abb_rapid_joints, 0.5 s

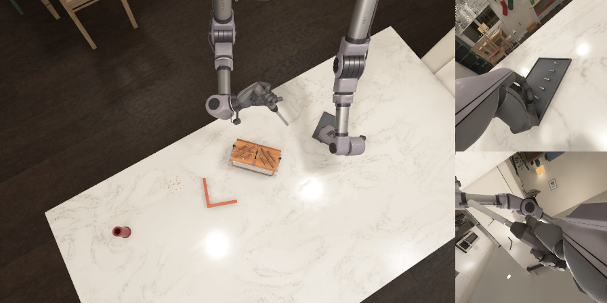R joints -6 0 90 -68 95 -22, 371 -42 419, 55 70 46, -79 61 2, 0, tips 64 97 78, 20 32 76, 5 29 63, -10 28 59, -27 40 71. L joints 25 0 34 17 -93 -154, 357 244 0, 0 0 -100, 87 50 0, 1, tips 16 -35 108, 22 -58 110, 5 -44 74, -11 -40 66, -27 -38 59. Torso joints 630. Base. Camera 820 -216 1358, -29 0 -96, 2 100 0
T_ROB_R: MoveAbsJ [-6.1,0.2,89.9,-67.5,94.6,-21.5], vmax, fine, tool0;
T_ROB_R: g_MoveTo 0.0;
T_ROB_R: Set_thumb [63.9,96.7,78.4];
T_ROB_R: Set_index [20.4,32.4,76.1];
T_ROB_R: Set_middle [5.0,28.8,63.0];
T_ROB_R: Set_ring [-10.3,27.9,59.1];
T_ROB_R: Set_little [-27.2,39.6,71.0];
T_ROB_L: MoveAbsJ [25.2,-0.1,34.4,17.3,-92.8,-154.3], vmax, fine, tool0;
T_ROB_L: g_MoveTo 0.9;
T_ROB_L: Set_thumb [16.0,-35.0,108.1];
T_ROB_L: Set_index [21.9,-58.2,109.5];
T_ROB_L: Set_middle [5.0,-43.6,74.4];
T_ROB_L: Set_ring [-11.3,-40.2,66.2];
T_ROB_L: Set_little [-27.1,-37.8,59.5];
Set_torso [630.2];
Set_base [0.0,0.0,0.0];

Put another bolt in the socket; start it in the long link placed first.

T_ROB_R: MoveAbsJ [-6.2,0.3,90.2,-67.6,94.4,-21.2], vmax, fine, tool0;
T_ROB_R: Set_thumb [64.9,95.2,80.2];
T_ROB_R: Set_index [20.4,32.6,70.5];
T_ROB_R: Set_middle [5.0,30.6,59.2];
T_ROB_R: Set_ring [-10.4,29.2,55.6];
T_ROB_R: Set_little [-27.6,40.3,70.0];
T_ROB_L: MoveAbsJ [26.1,-0.1,31.9,17.3,-91.2,-154.9], vmax, fine, tool0;
T_ROB_L: g_MoveTo 0.0;
T_ROB_L: Set_thumb [16.2,-43.5,104.6];
T_ROB_L: Set_index [20.7,-49.5,105.6];
T_ROB_L: Set_middle [5.0,-43.6,71.4];
T_ROB_L: Set_ring [-11.3,-40.2,63.2];
T_ROB_L: Set_little [-27.1,-37.8,56.5];
